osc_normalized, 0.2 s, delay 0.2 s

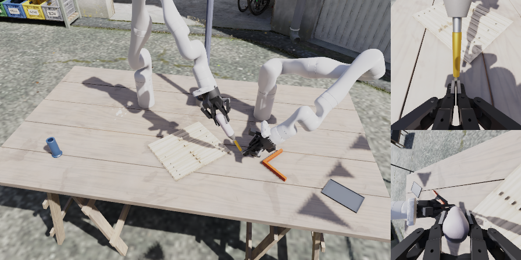R 397 123 226, 37 46 -80, -2 -86 -51, 35. L 400 253 51, 0 -67 -74, -100 0 0, 2. Camera 1323 159 1017, -72 -12 -68, -16 99 0

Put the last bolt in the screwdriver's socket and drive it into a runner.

[0.000, 0.000, 0.000, 0.000, 0.000, 0.000, 0.41, -0.002, 0.000, 0.020, 0.000, 0.000, 0.000, 1.00]
